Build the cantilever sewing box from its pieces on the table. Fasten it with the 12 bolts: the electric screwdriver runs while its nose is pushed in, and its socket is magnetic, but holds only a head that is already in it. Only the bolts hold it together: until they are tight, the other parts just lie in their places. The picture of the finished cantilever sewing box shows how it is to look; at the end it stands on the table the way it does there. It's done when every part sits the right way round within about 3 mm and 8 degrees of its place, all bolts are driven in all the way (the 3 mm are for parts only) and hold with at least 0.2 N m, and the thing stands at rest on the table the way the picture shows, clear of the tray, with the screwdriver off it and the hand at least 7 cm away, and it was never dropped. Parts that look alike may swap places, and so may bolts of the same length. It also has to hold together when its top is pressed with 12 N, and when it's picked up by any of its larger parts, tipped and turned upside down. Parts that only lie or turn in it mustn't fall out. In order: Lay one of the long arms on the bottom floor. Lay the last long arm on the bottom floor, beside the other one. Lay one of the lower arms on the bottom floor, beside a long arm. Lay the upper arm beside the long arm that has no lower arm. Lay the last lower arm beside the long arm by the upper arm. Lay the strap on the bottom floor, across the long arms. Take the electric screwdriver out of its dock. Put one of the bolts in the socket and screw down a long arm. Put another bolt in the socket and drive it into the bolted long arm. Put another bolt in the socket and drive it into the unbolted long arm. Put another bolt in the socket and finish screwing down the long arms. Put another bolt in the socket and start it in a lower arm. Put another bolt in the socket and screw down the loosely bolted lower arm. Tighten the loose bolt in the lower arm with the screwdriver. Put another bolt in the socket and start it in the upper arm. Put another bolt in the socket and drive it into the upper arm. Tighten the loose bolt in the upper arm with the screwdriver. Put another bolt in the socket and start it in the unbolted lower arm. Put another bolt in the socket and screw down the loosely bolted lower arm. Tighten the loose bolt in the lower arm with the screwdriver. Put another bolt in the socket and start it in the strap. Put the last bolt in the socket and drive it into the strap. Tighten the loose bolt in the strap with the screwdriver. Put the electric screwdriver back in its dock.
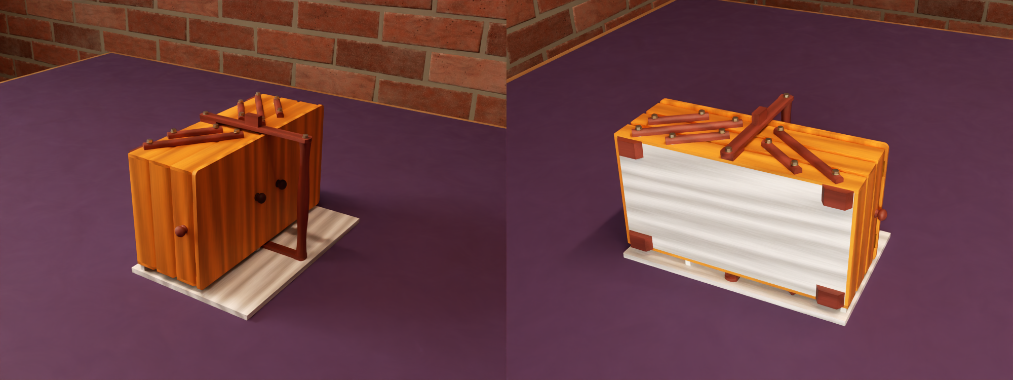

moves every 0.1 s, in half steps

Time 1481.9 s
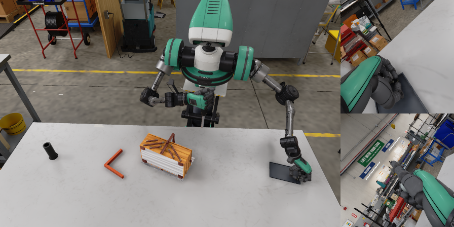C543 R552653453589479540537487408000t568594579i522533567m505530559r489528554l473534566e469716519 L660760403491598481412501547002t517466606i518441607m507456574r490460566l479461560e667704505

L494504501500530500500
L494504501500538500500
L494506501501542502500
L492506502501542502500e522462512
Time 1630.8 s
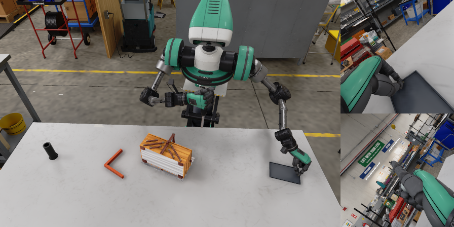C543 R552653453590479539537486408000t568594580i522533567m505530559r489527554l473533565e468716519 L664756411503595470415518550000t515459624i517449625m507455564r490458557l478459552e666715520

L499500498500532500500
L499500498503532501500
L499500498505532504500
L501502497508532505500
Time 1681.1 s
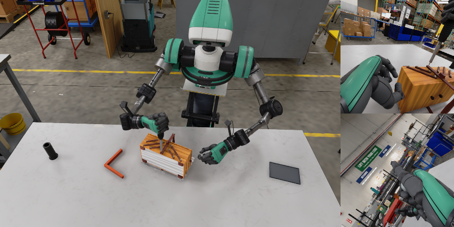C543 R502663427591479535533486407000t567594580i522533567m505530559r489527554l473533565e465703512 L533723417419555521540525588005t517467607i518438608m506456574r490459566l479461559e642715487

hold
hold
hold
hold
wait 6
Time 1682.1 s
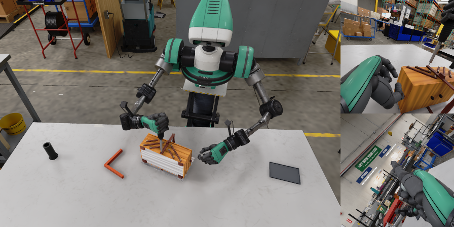C543 R502663427591479535533486407000t567594580i522533567m505530559r489527554l473533565e465703512 L533723417419555521540525588005t517467607i518438608m506456574r490459566l479461559e642715487

hold
hold
hold
hold
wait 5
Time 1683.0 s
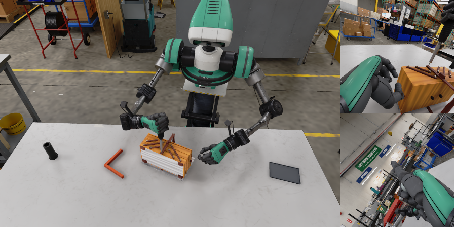C543 R502663427591479535533486407000t567594580i522533567m505530559r489527554l473533565e465703512 L533723417419555521540525588005t517467607i518438608m506456574r490459566l479461559e642715487

hold
hold
hold
hold
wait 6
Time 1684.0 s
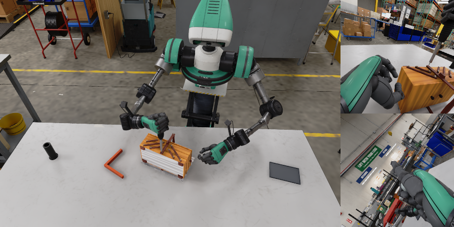C543 R502663427591479535533486407000t567594580i522533567m505530559r489527554l473533565e465703512 L533723417419555521540525588005t517467607i518438608m506456574r490459566l479461559e642715487

hold
hold
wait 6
R500500500
hold
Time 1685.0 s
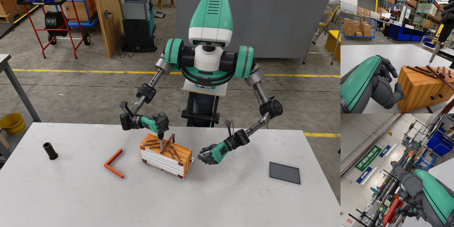C543 R501664426591479535533486407000t567594580i522533567m505530559r489527554l473533565e465703512 L533723417419555521540525588005t517467607i518438608m506456574r490459566l479461559e642715487

hold
hold
R501500502
hold
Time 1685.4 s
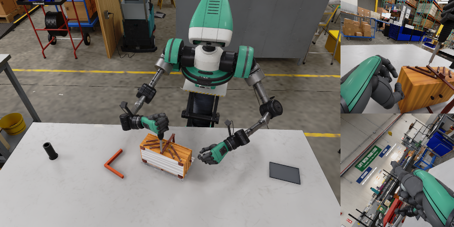C543 R502664426591479535533486407000t567594580i522533567m505530559r489527554l473533565e466703512 L533723417419555521540525588005t517467607i518438608m506456574r490459566l479461559e642715487

hold
hold
hold
hold
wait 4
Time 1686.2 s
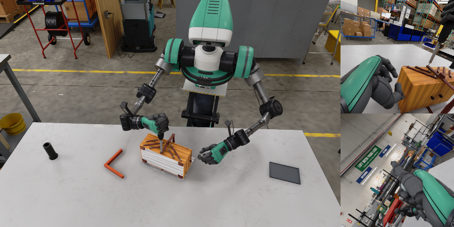C543 R502664426591479535533486407000t567594580i522533567m505530559r489527554l473533565e466703512 L533723417419555521540525588005t517467607i518438608m506456574r490459566l479461559e642715487

hold
hold
hold
hold
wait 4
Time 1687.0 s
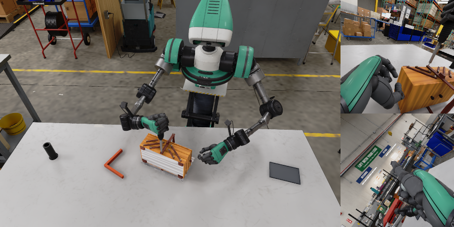C543 R502664426591479535533486407000t567594580i522533567m505530559r489527554l473533565e466703512 L533723417419555521540525588005t517467607i518438608m506456574r490459566l479461559e642715487

hold
hold
hold
hold
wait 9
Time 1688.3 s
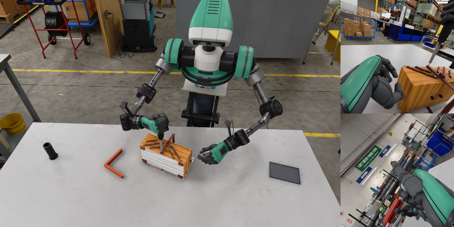C543 R502664426591479535533486407000t567594580i522533567m505530559r489527554l473533565e466703512 L533723417419555521540525588005t517467607i518438608m506456574r490459566l479461559e642715487

hold
hold
hold
hold
Rr500502496
hold
Ri500501496
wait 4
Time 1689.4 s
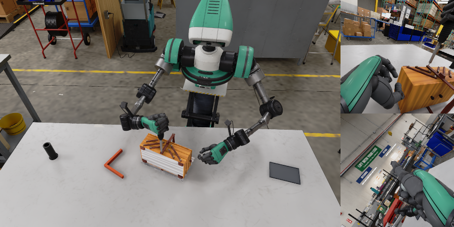C543 R502664426591479535533486407000t567594580i522533567m505530559r489528554l473533565e466703512 L533723417419555521540525588005t517467607i518438608m506456574r490459566l479461559e642715487

hold
hold
hold
hold
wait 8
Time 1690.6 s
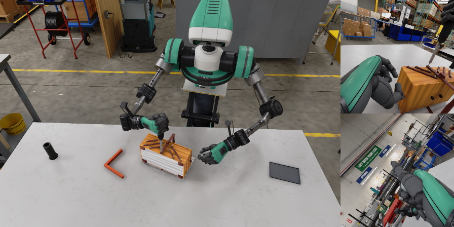C543 R502664426591479535533486407000t567594580i522533567m505530559r489528554l473533565e466703512 L533723417419555521540525588005t517467607i518438608m506456574r490459566l479461559e642715487

R500502500
R500506500
hold
hold
hold
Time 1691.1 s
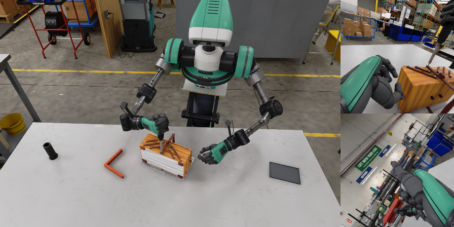C543 R502665426591479535533486407000t567594580i522533567m505530559r489528554l473533565e466703512 L533723417419555521540525588005t517467607i518438608m506456574r490459566l479461559e642715487

R498502501
hold
hold
R500502500
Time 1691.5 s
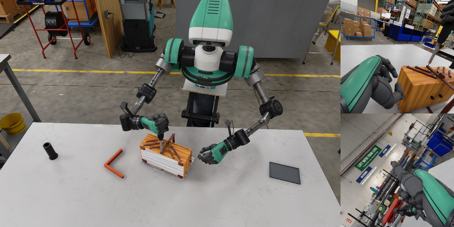C543 R501665427591480535533485407000t567594580i522533567m505530559r489528554l473533565e466703512 L533723417419555521540525588005t517467607i518438608m506456574r490459566l479461559e642715487

hold
hold
hold
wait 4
R500502500
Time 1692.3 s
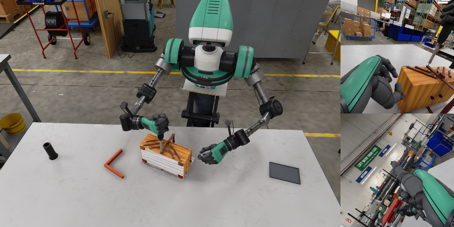C543 R502665427591480535533486407000t567594580i522533567m505530559r489528554l473533565e466703512 L533723417419555521540525588005t517467607i518438608m506456574r490459566l479461559e642715487

hold
hold
hold
hold
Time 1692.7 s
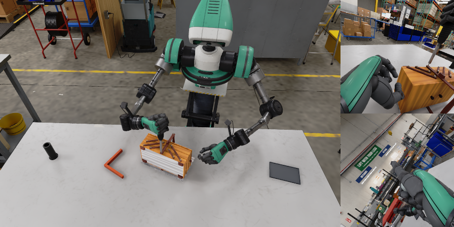C543 R502665427591480535533485407000t567594580i522533567m505530559r489528554l473533565e466703512 L533723417419555521540525588005t517467607i518438608m506456574r490459566l479461559e642715487

hold
hold
hold
hold
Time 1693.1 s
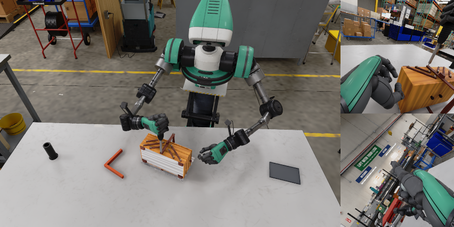C543 R502665427591480535533486407000t567594580i522533567m505530559r489528554l473533565e466703512 L533723417419555521540525588005t517467607i518438608m506456574r490459566l479461559e642715487

hold
hold
hold
hold
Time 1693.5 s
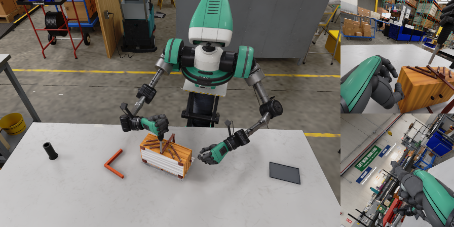C543 R501665426591479535533486407000t567594580i522533567m505530559r489528554l473533565e466703512 L533723417419555521540525588005t517467607i518438608m506456574r490459566l479461559e642715487

hold
hold
hold
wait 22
R501494502
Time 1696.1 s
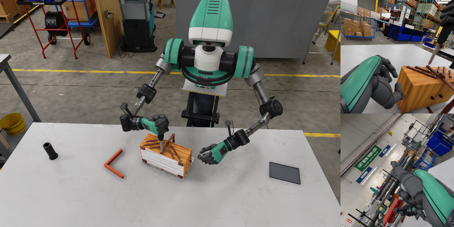C543 R501665426591479535533486407000t567594580i522533567m505530559r489528554l473533565e466703512 L533723417419555521540525588005t517467607i518438608m506456574r490459566l479461559e642715487

R499490503
R499488503
hold
hold
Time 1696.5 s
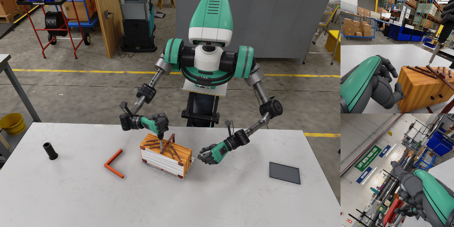C543 R501664427591479535533486407000t567594580i522533567m505530559r489528554l473533565e465703512 L533723417419555521540525588005t517467607i518438608m506456574r490459566l479461559e642715487

R501500502
hold
hold
hold
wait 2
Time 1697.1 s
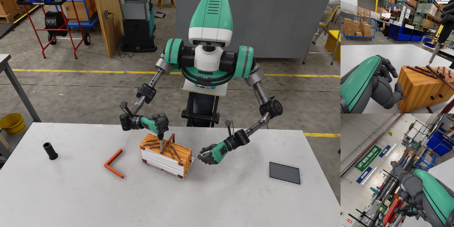C543 R501664427591479535533486407000t567594580i522533567m505530559r489528554l473533565e466703512 L533723417419555521540525588005t517467607i518438608m506456574r490459566l479461559e642715487

hold
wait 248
R502496499
hold
hold
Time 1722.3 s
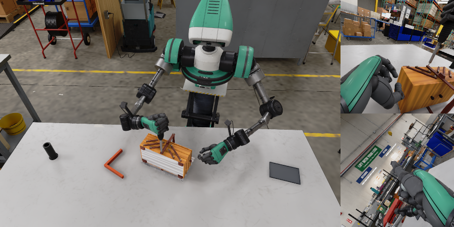C543 R501664426591479535533486407000t567594580i522533567m505530559r489528554l473533565e466703511 L533723417419555521540525588005t517467607i518438608m506456574r490459566l479461559e642715487

hold
hold
hold
R500498500
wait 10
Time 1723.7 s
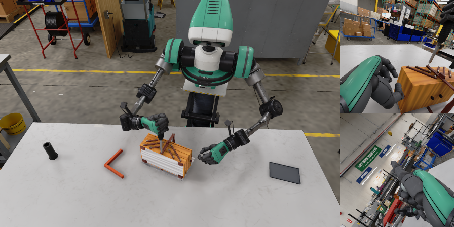C543 R501664426591479535533486407000t567594580i522533567m505530559r489528554l473533565e466703511 L533723417419555521540525588005t517467607i518438608m506456574r490459566l479461559e642715487

hold
hold
hold
hold
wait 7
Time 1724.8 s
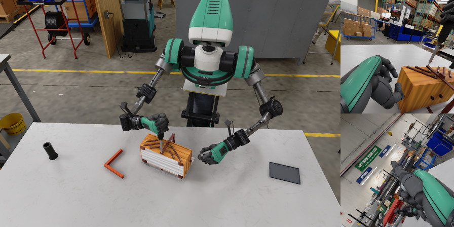C543 R501664426591479535533486407000t567594580i522533567m505530559r489528554l473533565e466703511 L533723417419555521540525588005t517467607i518438608m506456574r490459566l479461559e642715487

hold
hold
hold
hold
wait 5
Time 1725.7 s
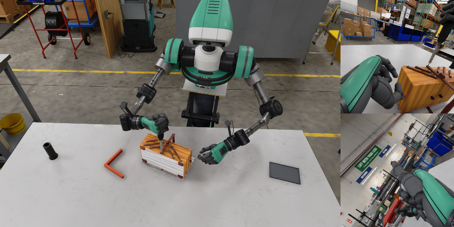C543 R501664426591479535533486407000t567594580i522533567m505530559r489528554l473533565e466703511 L533723417419555521540525588005t517467607i518438608m506456574r490459566l479461559e642715487

hold
hold
hold
hold
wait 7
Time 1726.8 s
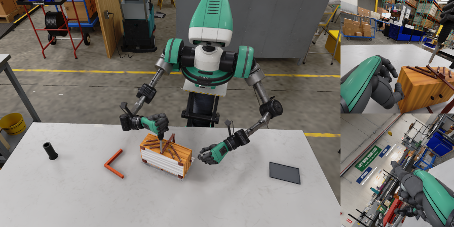C543 R501664426591479535533486407000t567594580i522533567m505530559r489528554l473533565e466703511 L533723417419555521540525588005t517467607i518438608m506456574r490459566l479461559e642715487

hold
hold
hold
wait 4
R502502503
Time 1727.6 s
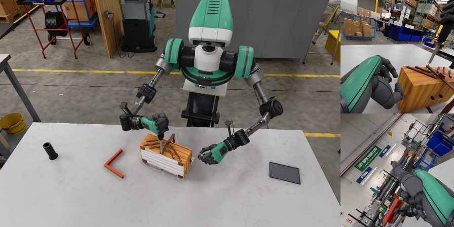C543 R501664426591479535533486407000t567594580i522533567m505530559r489528554l473533565e466703511 L533723417419555521540525588005t517467607i518438608m506456574r490459566l479461559e642715487

R502504503
hold
R499500503
R501500502
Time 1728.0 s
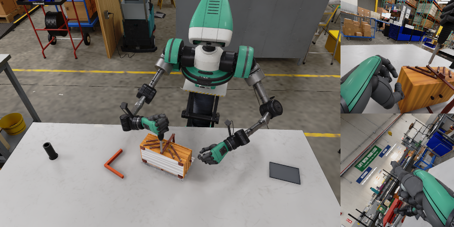C543 R501665426591479535533486406000t567594580i522533567m505530559r489528554l473533565e466703512 L533723417419555521540525588005t517467607i518438608m506456574r490459566l479461559e642715487

R500500500
hold
hold
R501498502
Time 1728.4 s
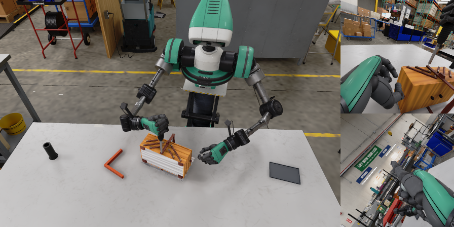C543 R501665426591479535533486407000t567594580i522533567m505530559r489528554l473533565e466703512 L533723417419555521540525588005t517467607i518438608m506456574r490459566l479461559e642715487

hold
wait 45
R499500503
hold
R499500503
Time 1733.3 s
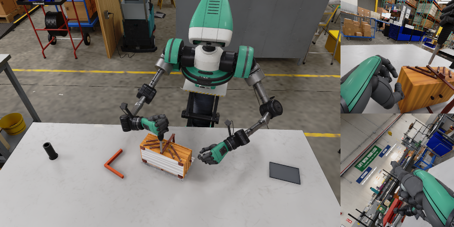C543 R501666426591479535533486407000t567594580i522533567m505530559r489528554l473533565e466704512 L533723417419555521540525588005t517467607i518438608m506456574r490459566l479461559e642715487

R499500503
R499502503
hold
R500500500
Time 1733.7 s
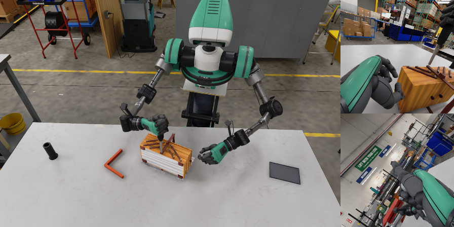C543 R501666427591479535533486407000t567594580i522533567m505530559r489528554l473533565e466704512 L533723417419555521540525588005t517467607i518438608m506456574r490459566l479461559e642715487

R500500500
R501500502
R501500502
R501500502
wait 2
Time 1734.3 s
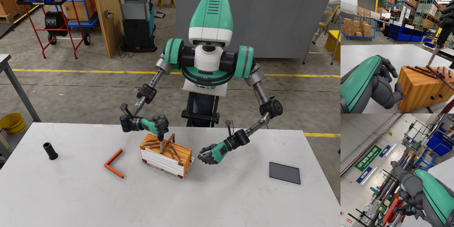C543 R501667427591479535533486407000t567594580i522533567m505530559r489528554l473533565e466704512 L533723417419555521540525588005t517467607i518438608m506456574r490459566l479461559e642715487

hold
hold
hold
hold
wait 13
